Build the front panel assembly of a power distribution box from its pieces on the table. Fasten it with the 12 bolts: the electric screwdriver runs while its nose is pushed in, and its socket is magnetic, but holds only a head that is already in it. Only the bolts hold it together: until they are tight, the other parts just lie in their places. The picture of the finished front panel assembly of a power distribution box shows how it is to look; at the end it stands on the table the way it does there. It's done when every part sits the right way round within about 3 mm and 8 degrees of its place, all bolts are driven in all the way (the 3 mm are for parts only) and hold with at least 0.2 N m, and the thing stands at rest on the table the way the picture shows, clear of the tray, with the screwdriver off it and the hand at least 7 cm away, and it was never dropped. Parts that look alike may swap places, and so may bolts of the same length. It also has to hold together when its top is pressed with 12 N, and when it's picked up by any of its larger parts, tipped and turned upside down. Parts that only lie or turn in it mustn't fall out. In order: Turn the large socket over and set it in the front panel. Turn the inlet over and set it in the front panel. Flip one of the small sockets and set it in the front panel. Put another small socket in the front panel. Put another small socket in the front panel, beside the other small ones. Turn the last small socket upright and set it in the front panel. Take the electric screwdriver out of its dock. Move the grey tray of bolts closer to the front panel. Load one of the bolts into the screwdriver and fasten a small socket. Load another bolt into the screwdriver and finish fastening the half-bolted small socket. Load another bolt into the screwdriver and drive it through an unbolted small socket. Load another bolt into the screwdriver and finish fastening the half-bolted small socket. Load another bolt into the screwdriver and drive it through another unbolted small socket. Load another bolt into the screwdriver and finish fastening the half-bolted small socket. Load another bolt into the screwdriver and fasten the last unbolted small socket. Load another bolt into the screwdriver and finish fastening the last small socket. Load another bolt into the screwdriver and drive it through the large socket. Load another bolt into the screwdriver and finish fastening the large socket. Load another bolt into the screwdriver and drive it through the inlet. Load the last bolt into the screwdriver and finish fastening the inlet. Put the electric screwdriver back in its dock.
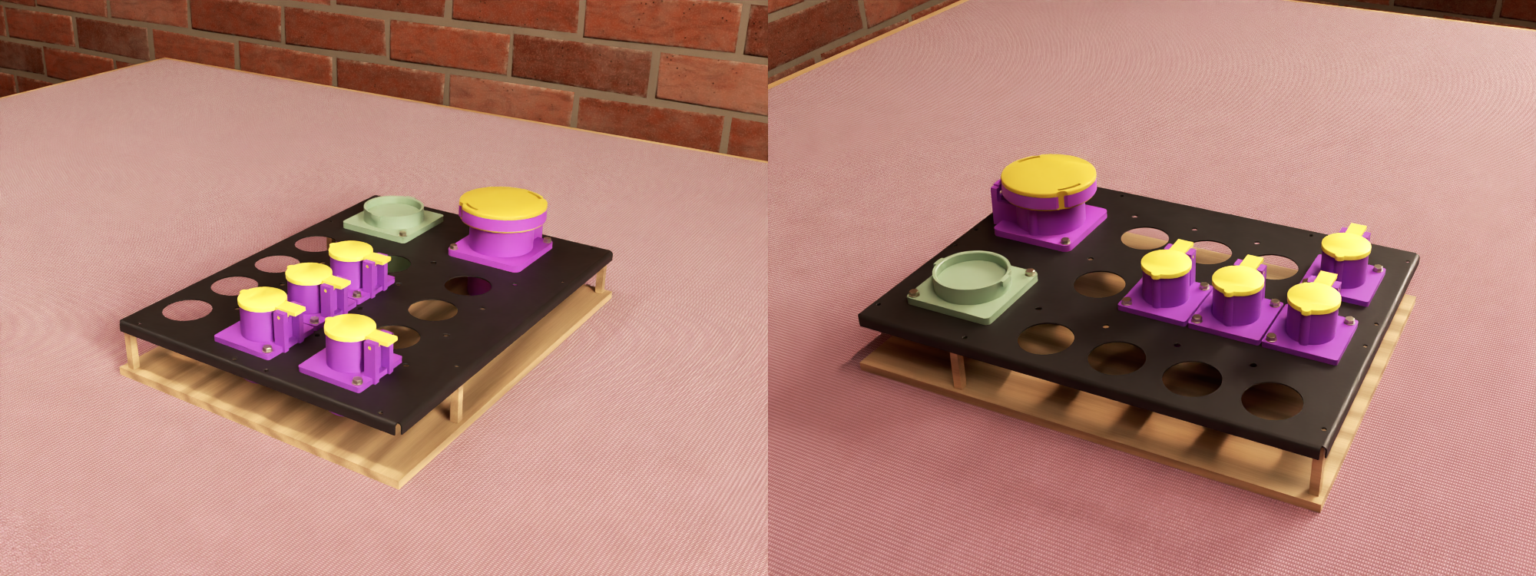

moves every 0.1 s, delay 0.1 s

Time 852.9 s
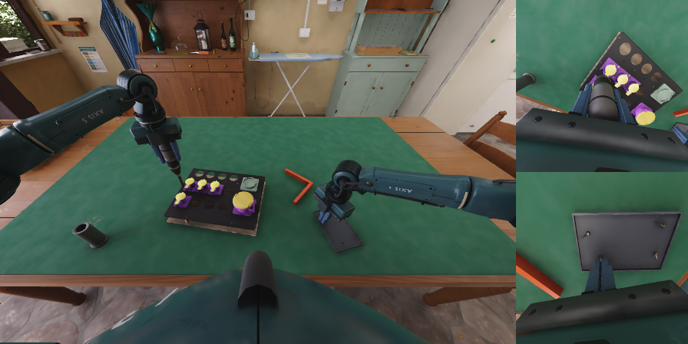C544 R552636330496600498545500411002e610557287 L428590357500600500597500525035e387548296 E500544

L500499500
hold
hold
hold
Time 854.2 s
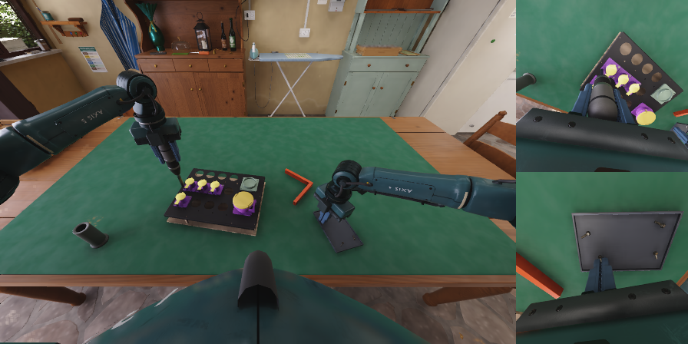C544 R552636330496600498545500411002e610557287 L428590357500600500597500525035e387548295 E500544

hold
L501500500
L500500501
L499500501
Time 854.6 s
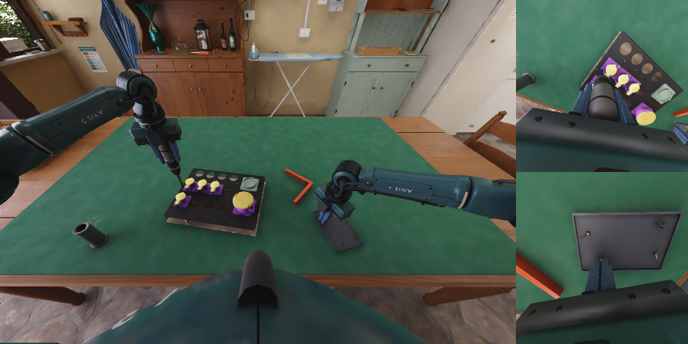C544 R552636330496600498545500411002e610557287 L428591357500600500597500525035e387548295 E500544

hold
L500499500
hold
hold
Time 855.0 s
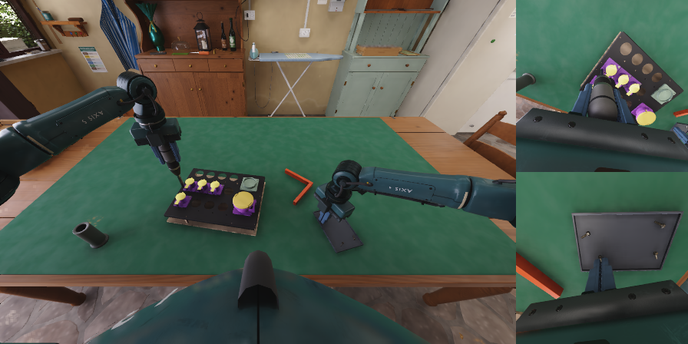C544 R552636330496600498545500411002e610557287 L428591357500600500597500525035e387548295 E500544

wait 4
L500499500
L500500500
L500501500
L500502500
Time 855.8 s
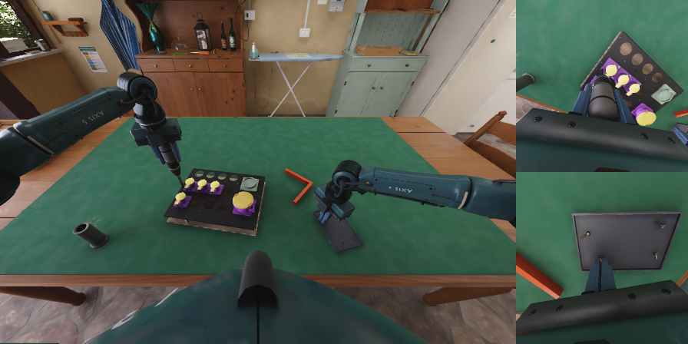C544 R552636330496600498545500411002e610557287 L428591357500600500597500525035e387548295 E500544

L500502500
hold
L500501501
hold
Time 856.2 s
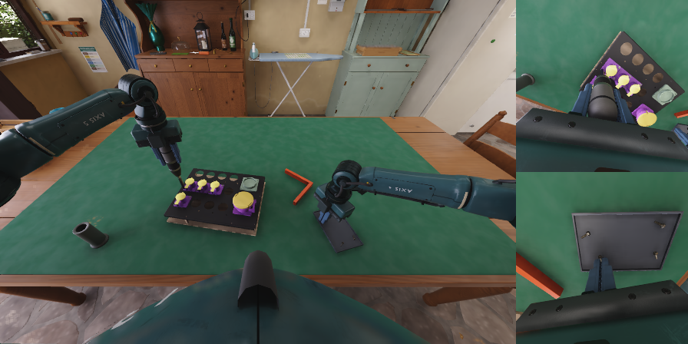C544 R552636330496600498545500411002e610557287 L428592357500600500597500525035e387549296 E500544

L500499500
hold
hold
hold
hold
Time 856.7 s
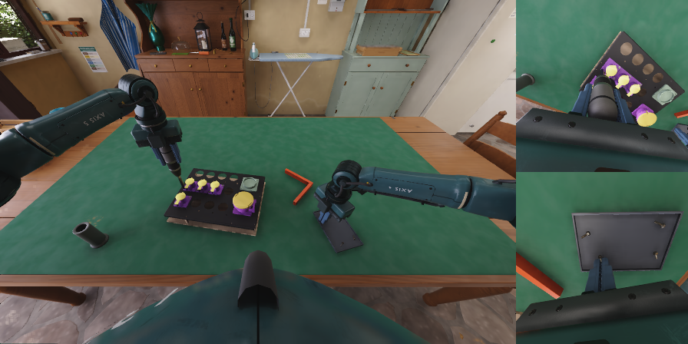C544 R552636330496600498545500411002e610557287 L428592357500600500597500525035e387549296 E500544

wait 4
L500502500
L500504500
L500505500
L499506500
L500506500
hold
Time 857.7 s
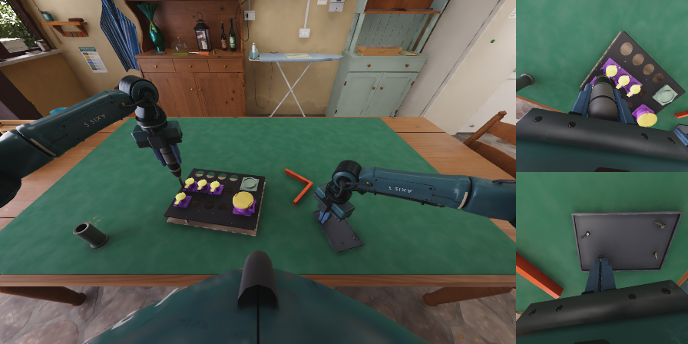C544 R552636330496600498545500411002e610557288 L428593357500600500597500525035e387549296 E500544

L500505500
hold
L500505500
hold
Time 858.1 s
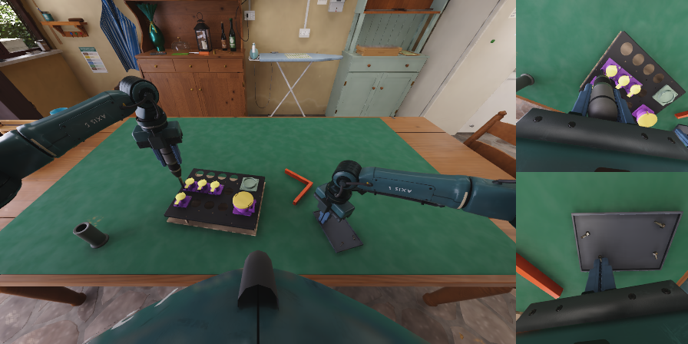C544 R552636330496600498545500411002e610557288 L428593357500600500597500525035e387549296 E500544

L500506500
hold
hold
hold
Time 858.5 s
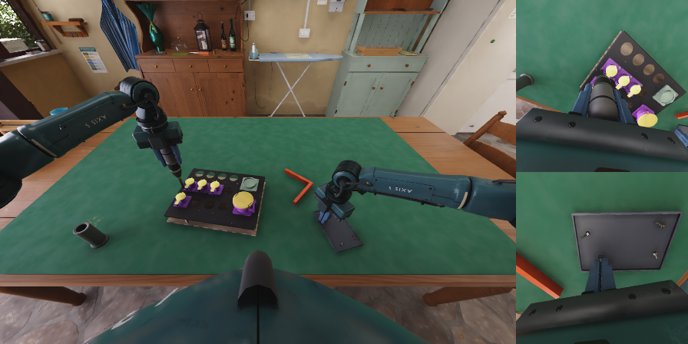C544 R552636330496600498545500411002e610557288 L428593357500600500597500525035e387549296 E500544

hold
hold
hold
hold
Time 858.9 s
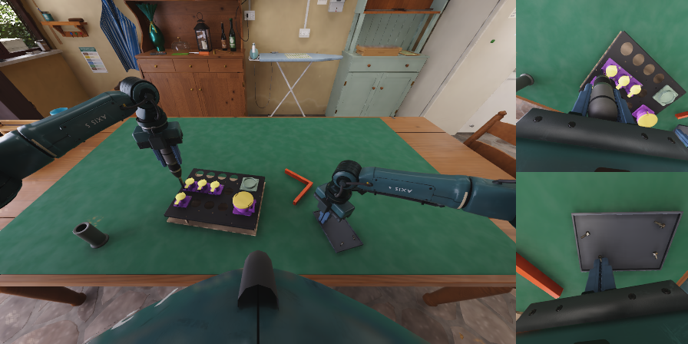C544 R552636330496600498545500411002e610557288 L428593357500600500597500525035e387549296 E500544

hold
L500505500
hold
L500505501
